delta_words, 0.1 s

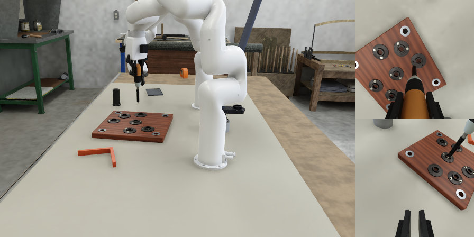R -193 417 1733, 29 69 -66, -81 -18 -55, 11. L -182 308 1504, 0 100 1, 62 -1 78, 31. Camera 565, 1 34 94, 100 -2 0

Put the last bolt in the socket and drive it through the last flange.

R right 5 down 7 away 35 tipaway 4 ccw 6 tipleft 6 L down 22 near 5 tipaway 0 close 11
